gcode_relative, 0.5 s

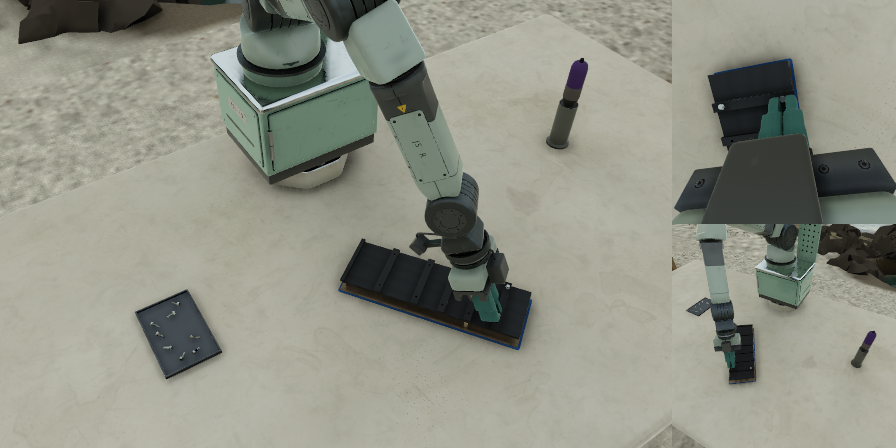R 548 33 56, 32 23 -92, 57 -82 0, 6. Camera 944 -500 898, -59 36 -72, 53 85 -1

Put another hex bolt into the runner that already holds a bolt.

G91 G1 X0.3 Y0.2 Z-6.3 A0.0 B0.0 C0.0 S0.0
